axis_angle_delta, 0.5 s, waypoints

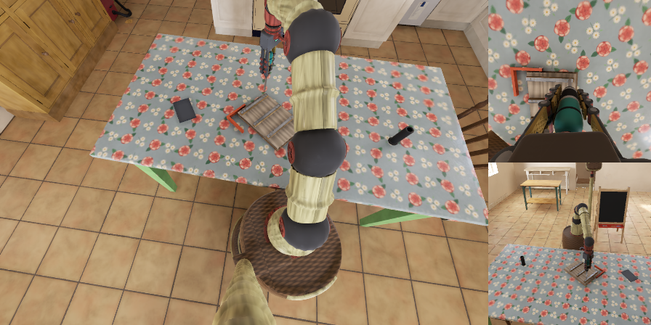R 747 -184 968, 0 0 -100, 47 -88 0, 34. Base. Camera 37 170 1623, 38 -13 -92, -31 -95 0

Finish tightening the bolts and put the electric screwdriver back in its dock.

position: 0.0 0.0 -1.5; rotation: 0.03 0.06 -1.00 2.3; gripper: 0.0
base: 0.0 0.0 0.0
